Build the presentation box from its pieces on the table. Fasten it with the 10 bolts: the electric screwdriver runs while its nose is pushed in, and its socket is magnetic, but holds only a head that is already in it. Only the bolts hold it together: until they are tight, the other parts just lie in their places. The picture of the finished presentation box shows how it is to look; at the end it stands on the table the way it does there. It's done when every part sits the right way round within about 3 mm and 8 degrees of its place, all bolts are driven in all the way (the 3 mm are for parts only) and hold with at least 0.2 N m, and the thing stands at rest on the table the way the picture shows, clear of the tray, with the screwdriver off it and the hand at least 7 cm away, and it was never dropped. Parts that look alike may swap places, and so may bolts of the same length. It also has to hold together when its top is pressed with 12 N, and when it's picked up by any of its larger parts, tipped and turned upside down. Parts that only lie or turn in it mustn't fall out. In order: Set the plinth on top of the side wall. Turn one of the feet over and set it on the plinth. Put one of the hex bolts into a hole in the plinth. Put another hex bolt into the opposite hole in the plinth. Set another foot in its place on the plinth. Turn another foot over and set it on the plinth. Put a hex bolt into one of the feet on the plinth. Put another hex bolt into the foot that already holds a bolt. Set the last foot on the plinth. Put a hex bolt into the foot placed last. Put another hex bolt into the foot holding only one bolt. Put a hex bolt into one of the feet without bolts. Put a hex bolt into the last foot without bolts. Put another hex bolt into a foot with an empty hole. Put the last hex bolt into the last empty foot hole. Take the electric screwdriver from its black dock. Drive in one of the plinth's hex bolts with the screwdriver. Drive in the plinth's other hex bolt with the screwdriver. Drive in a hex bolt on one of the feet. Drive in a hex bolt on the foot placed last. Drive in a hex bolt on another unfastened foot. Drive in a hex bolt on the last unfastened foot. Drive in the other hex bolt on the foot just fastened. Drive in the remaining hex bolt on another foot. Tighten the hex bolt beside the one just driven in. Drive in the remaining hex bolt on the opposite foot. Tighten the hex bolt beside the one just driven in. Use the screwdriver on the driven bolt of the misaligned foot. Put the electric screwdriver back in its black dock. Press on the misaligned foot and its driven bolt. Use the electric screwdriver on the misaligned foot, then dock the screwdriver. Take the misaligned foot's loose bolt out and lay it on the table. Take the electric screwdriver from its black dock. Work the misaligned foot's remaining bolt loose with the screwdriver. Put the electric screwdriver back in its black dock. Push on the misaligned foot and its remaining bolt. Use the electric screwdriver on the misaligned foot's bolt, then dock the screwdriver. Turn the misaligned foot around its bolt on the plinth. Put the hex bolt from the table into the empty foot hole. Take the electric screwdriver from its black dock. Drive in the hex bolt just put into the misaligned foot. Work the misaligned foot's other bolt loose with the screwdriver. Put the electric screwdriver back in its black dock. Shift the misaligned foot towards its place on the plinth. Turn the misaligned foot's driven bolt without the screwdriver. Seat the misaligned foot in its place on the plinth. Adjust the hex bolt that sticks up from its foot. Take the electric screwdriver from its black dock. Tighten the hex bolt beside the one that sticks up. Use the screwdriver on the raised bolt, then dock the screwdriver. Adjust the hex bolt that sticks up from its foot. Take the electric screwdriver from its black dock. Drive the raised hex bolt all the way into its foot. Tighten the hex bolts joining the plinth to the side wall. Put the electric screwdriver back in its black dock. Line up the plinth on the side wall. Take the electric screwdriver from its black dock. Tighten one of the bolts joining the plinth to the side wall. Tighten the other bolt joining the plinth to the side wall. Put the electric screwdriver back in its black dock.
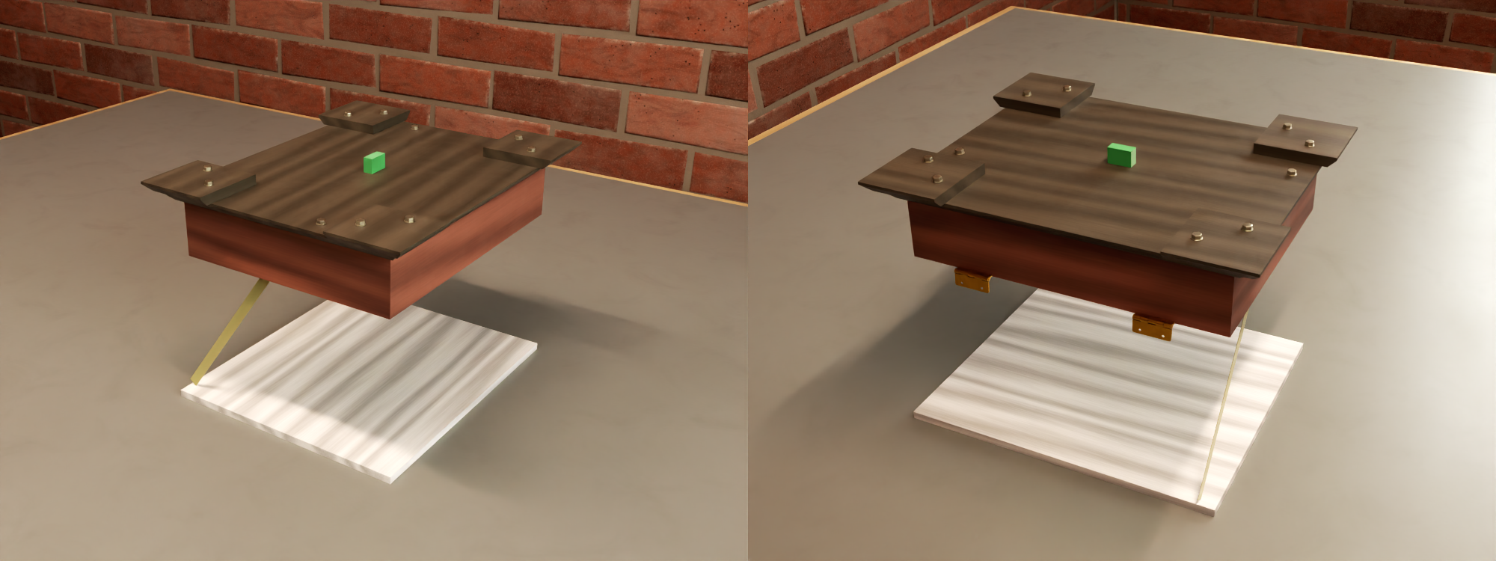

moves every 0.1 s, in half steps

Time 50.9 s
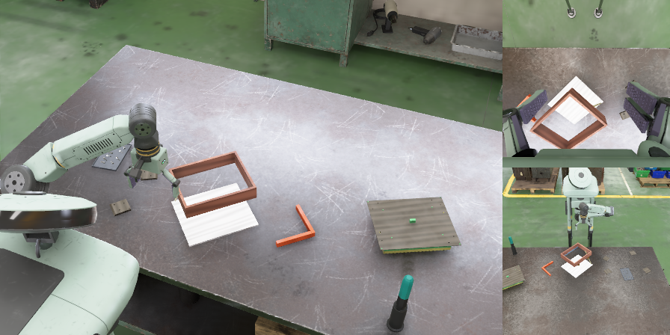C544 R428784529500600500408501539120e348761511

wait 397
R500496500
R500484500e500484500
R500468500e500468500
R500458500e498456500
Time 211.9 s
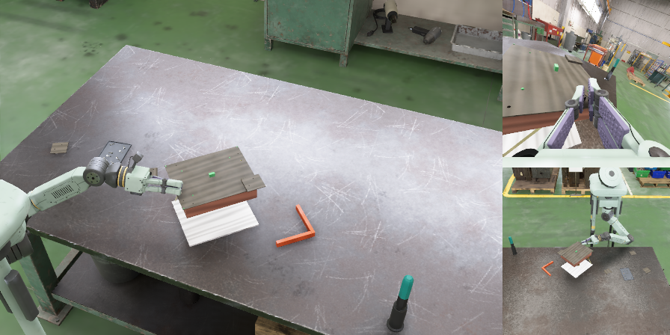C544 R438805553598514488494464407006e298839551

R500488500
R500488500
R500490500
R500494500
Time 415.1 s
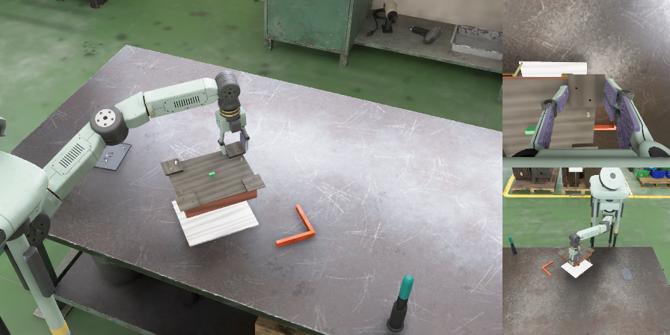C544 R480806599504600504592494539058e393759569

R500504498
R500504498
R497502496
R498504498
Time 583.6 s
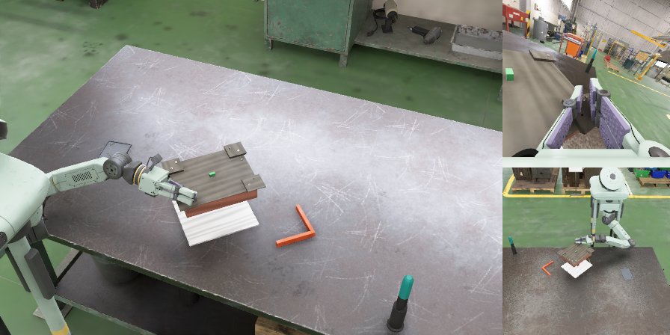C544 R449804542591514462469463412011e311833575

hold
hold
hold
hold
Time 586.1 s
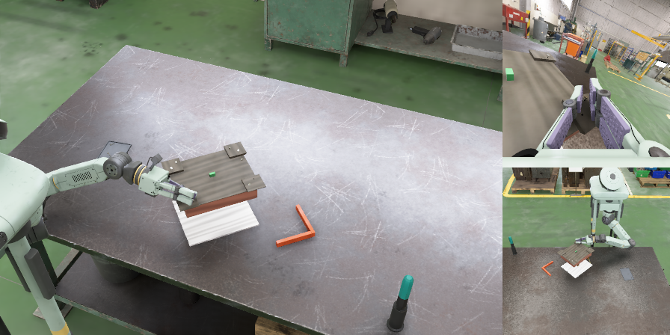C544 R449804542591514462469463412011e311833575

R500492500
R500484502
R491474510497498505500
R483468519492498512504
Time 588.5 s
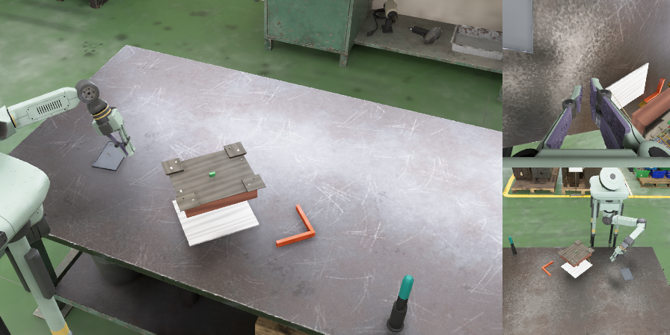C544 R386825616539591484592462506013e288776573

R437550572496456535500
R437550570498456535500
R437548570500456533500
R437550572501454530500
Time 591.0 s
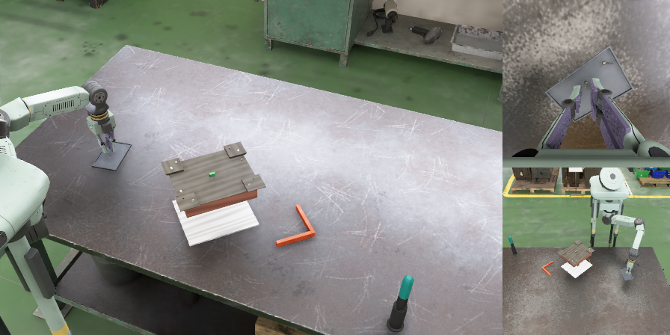C544 R360848645500600500576500565016e301770579

R498518500500500500494
R500518500
R500516500500498500500
R500512500
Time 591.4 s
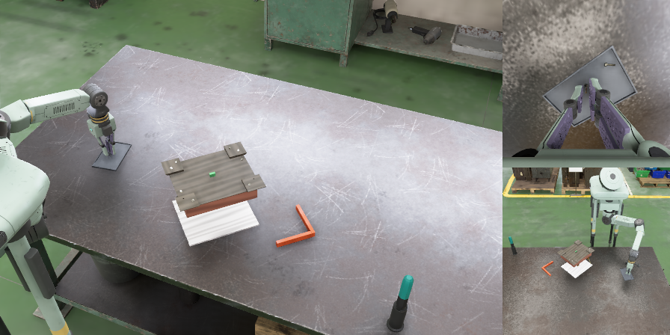C544 R360851645500600500575500566010e301771580

R500510500
R500508500
R500506500
hold
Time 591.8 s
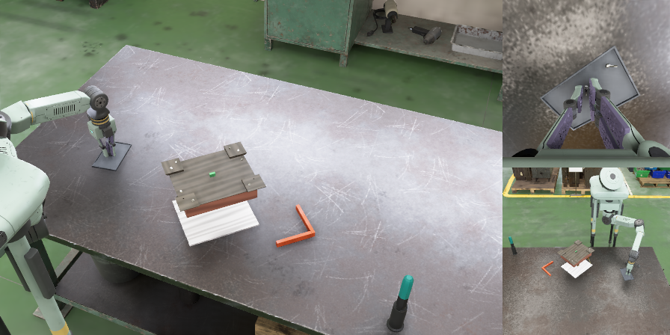C544 R360853645500600500575500566010e301772580

hold
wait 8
R500502500500500500495
R500502500500500500495
R500502500500500500491
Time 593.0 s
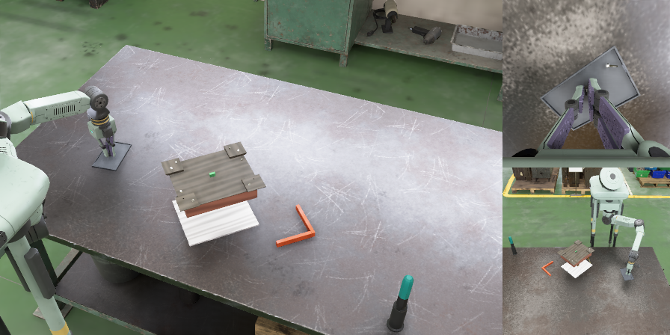C544 R360853645500600500575500566007e300772580

R500496500
hold
R500504500
R500506500
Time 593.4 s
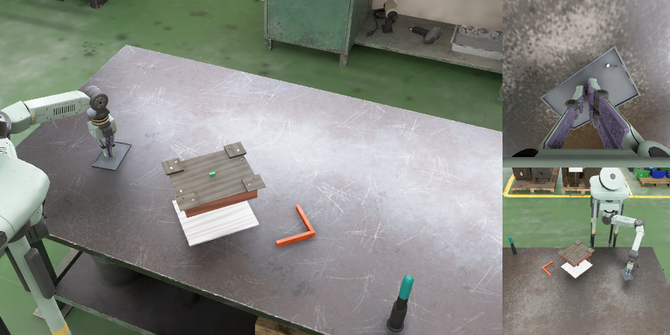C544 R360853645500600500575500566006e300772580

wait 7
R500498500
R500494500
R502490500
R506490497
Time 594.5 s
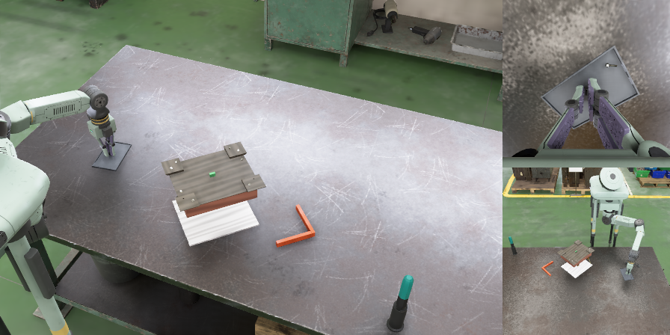C544 R360852645500600500575500566006e300771580

R506496497
R506504497
R504508499
R502508500
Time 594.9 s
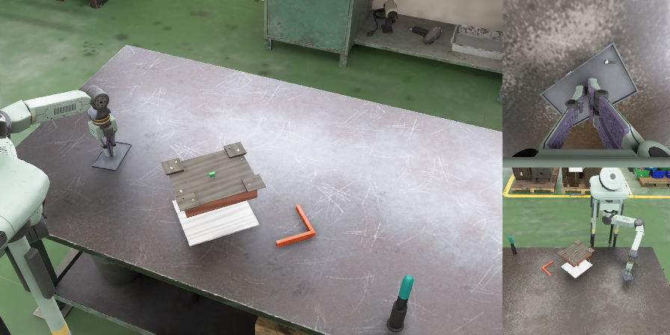C544 R361852645500600500575500566006e301771580

R500506500
hold
hold
hold
hold
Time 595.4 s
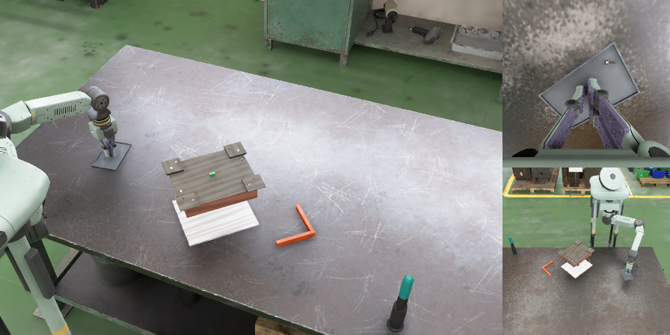C544 R361853645500600500575500566006e301772580

R500500500500500500515
R500500500500500500505
hold
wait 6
R500498500
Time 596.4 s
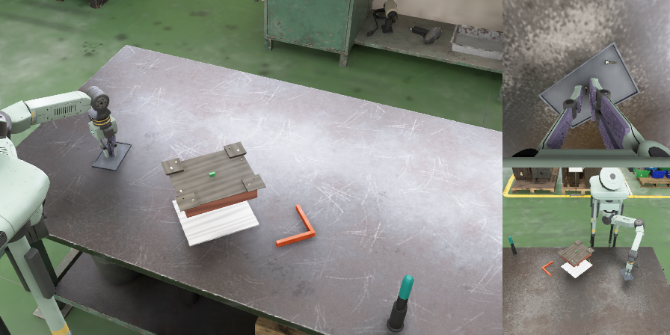C544 R361853645500600500575500566011e301772580

R500494500
R498490502500496500500
R497486505500488500500
R493486505500476500500
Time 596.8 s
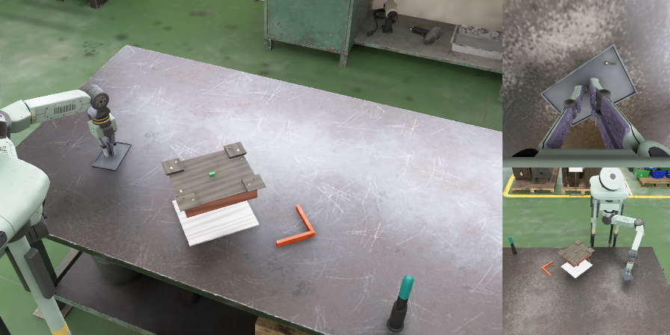C544 R361851645500600500573500569011e301771580

R489490508500464500500
R486496511500458500500
R490500510500466500500
R495500505500476500500
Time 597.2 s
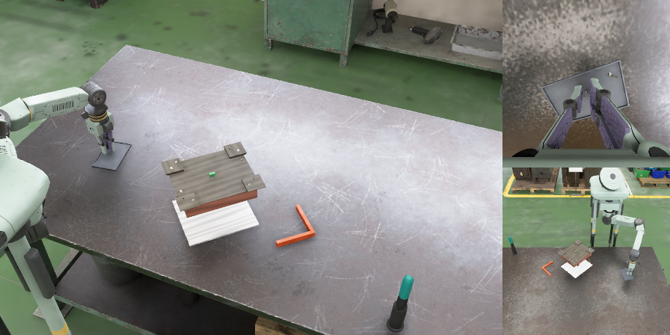C544 R359850647500600500553500585011e301769579

R498500502
R498500500500496500500
hold
hold
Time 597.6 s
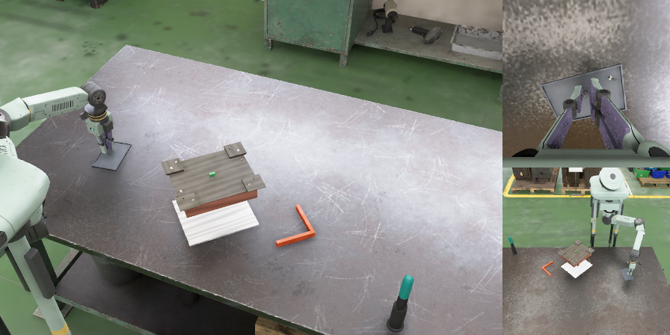C544 R358850647500600500549500587011e301769579

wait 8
R500502500
R500506500
R500510500
R500512498
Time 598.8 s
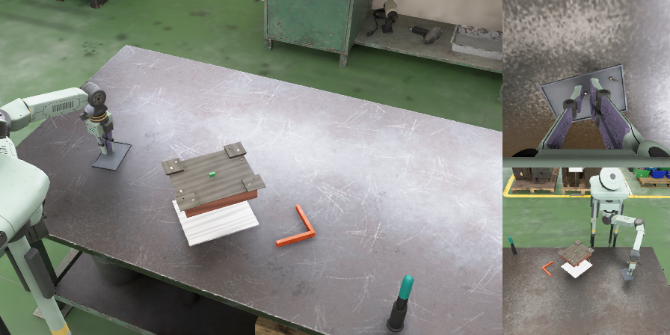C544 R358850647500600500549500587011e301770580

R500512498
R500510500
R500508500
R500506500
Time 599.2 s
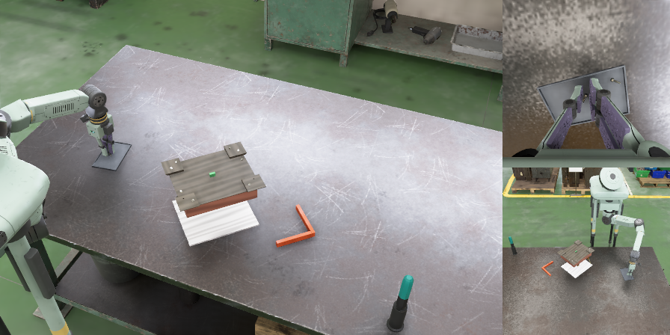C544 R358853647500600500549500587011e301771580

hold
hold
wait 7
R500504500498500500489
hold
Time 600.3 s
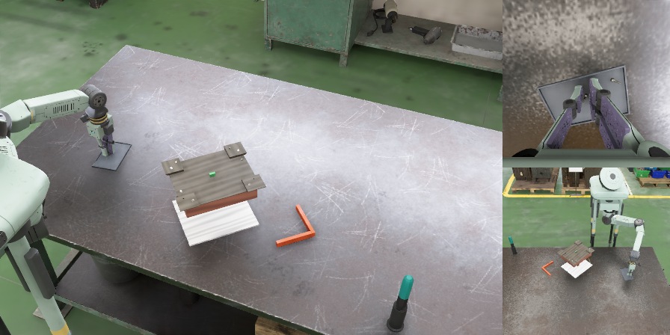C544 R358853647500600500549500587011e301771580

hold
hold
hold
hold
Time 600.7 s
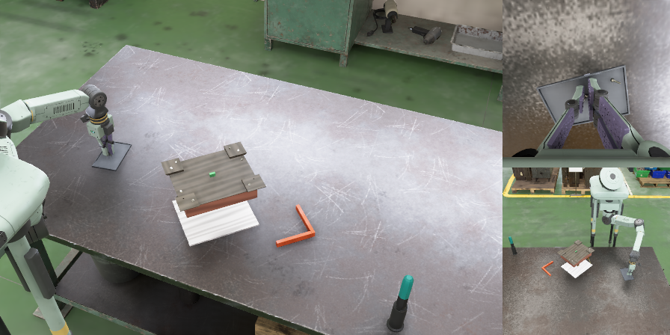C544 R358853647500600499549500587006e301771580

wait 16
R500500500
R500492500
R502480498502502500500
R511464494504502499500
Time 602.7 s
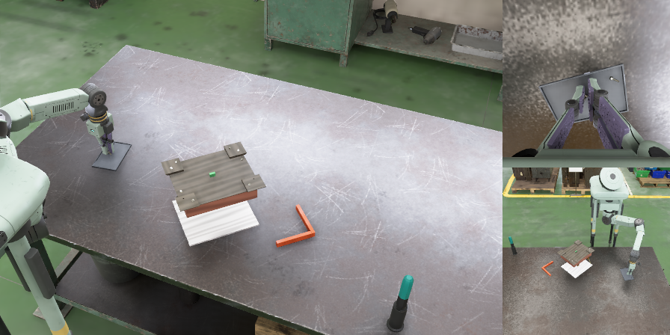C544 R359850647500600500549500587006e301770580

R522454486506504499500
R539446477512508498500
R551442469518512497500
R564444461519516495500e487472482
